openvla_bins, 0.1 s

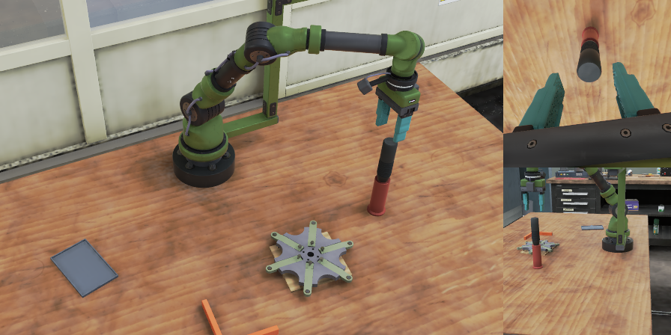R 323 -92 1604, -3 76 65, -47 -59 66, 58. Camera 1290, 3 -73 -68

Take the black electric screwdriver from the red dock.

128 129 130 129 129 128 157
